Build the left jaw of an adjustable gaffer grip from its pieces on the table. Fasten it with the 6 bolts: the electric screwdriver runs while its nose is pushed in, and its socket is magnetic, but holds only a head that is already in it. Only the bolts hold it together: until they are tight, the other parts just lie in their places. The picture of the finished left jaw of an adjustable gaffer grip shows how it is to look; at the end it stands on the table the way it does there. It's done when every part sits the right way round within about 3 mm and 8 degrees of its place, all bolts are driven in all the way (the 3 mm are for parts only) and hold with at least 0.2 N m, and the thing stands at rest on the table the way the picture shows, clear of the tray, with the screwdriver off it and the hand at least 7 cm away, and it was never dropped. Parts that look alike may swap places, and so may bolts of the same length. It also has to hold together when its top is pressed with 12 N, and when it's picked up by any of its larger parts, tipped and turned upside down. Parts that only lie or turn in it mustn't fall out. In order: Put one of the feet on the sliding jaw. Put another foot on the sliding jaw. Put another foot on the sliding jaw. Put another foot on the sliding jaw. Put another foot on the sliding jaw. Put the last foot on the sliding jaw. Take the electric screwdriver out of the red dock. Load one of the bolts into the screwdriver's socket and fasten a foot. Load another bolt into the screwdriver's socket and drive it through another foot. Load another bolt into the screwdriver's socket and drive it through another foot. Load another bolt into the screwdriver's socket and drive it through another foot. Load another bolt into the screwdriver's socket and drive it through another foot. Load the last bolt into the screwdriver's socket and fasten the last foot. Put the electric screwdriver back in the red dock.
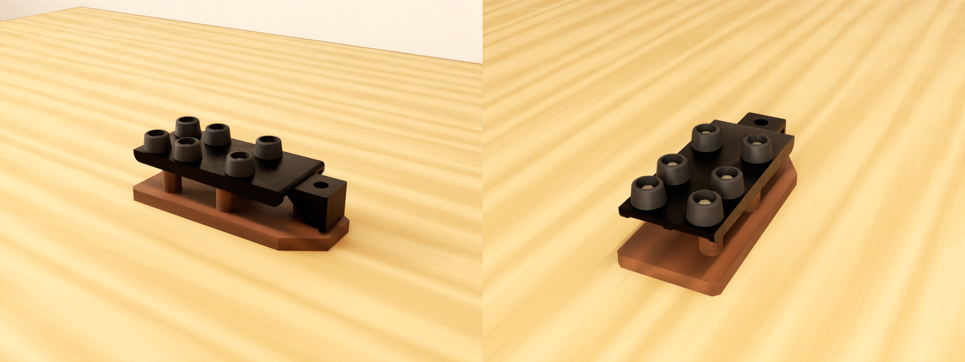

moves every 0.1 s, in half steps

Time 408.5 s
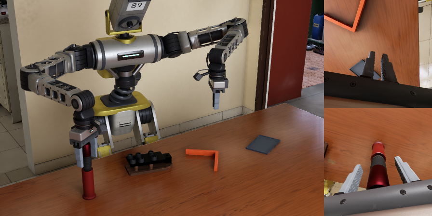C522 R436690598500600500456500410070e383633647 L552683698500600500491501600014e580616764

R500480500
R500462500
R500444500
R500434500
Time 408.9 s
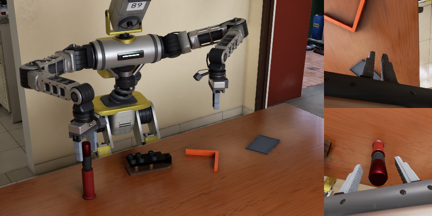C522 R436683598500600500456500410070e383630647 L552683698500600500491500600014e580616764

R502432502
R502438500
R500448500
R498462500
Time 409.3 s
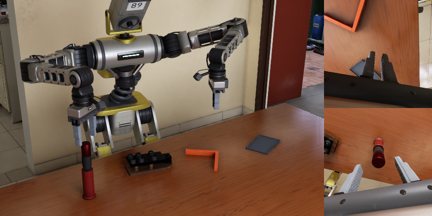C522 R436669598500600500456500410070e384625647 L552683698500600500491501600014e580616764

R500474498
R502484498
hold
hold
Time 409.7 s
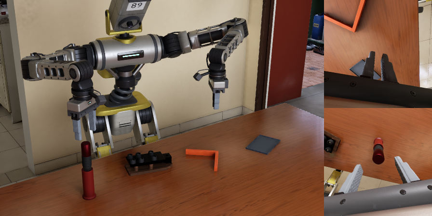C522 R436665598500600500456500410070e385624647 L552683698500600500491501600014e580616764

hold
hold
hold
hold
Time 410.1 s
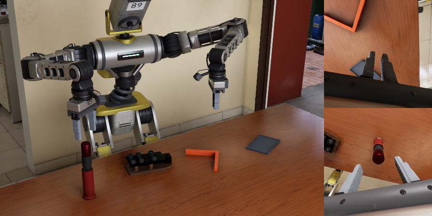C522 R436665598500600500456500410070e385624647 L552683698500600500491501600014e580616764

hold
hold
hold
hold
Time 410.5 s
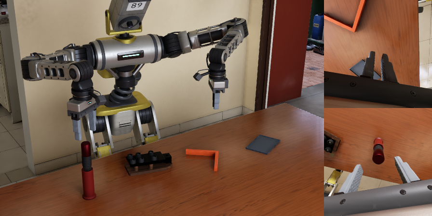C522 R436665598500600500456500410070e385624647 L552683698500600500491501600014e580616764

done
